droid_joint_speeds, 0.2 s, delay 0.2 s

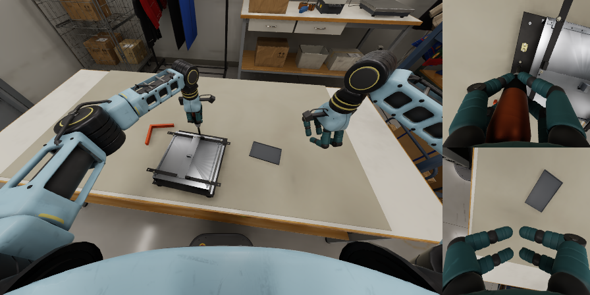R joints 68 69 -57 115 88 -103 33, 425 -303 250, 0 0 -100, 99 17 0, 8, tips 19 -12 109, 19 12 109, -19 12 109, -19 -12 109. L joints 79 15 -79 55 75 -86 38, 612 111 155, 7 -2 -100, -100 0 -7, 3, tips 21 10 128, 19 -10 129, -19 -2 128, -19 8 130. Torso joints 702. Base. Head 0 55. Camera 127 -1 631, 57 0 -82, 0 -100 0

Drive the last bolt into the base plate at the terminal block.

[0.00, 0.00, 0.00, 0.00, 0.00, 0.00, 0.00, 0.93, 0.000, 0.000, 0.000, 0.000, 0.000, 0.000, 0.000, 0.000, 0.000, 0.000, 0.000, 0.000, -0.01, 0.00, 0.00, 0.00, 0.00, 0.00, 0.00, 1.00, 0.000, 0.000, 0.000, 0.000, 0.000, 0.000, 0.000, 0.000, 0.000, 0.000, 0.000, 0.000, 0.000, 0.000, 0.000, 0.00, 0.00, 0.00]
